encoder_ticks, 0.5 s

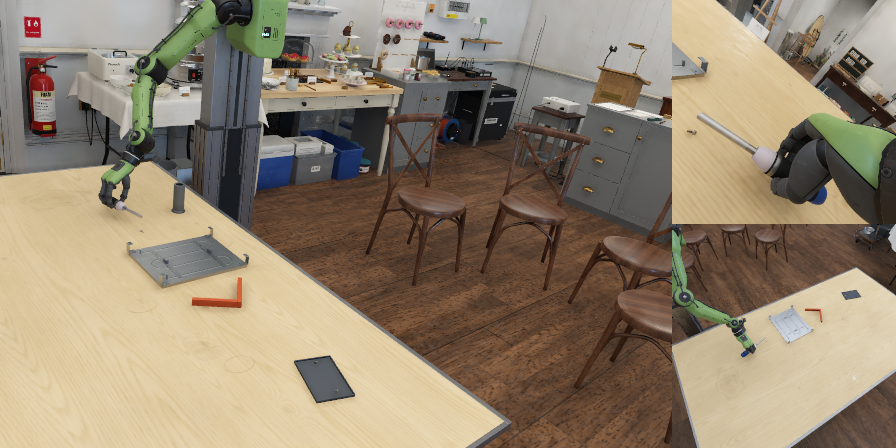R joints -23 43 63 -37 94, 221 -609 815, 0 -3 -100, 25 -97 3, 26, tips 16 28 123, 24 69 125, 7 70 125, -10 43 56. Torso joints 902. Base. Camera 2032 -1304 1657, -67 63 -40, 63 76 15
1788,2535,2769,1627,3116,26,16,28,123,24,69,125,7,70,125,-10,43,56,902,0,0,2048

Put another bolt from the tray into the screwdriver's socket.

1700,2585,2840,1620,3182,11,18,53,114,22,56,122,6,57,120,-10,42,56,902,0,0,2048
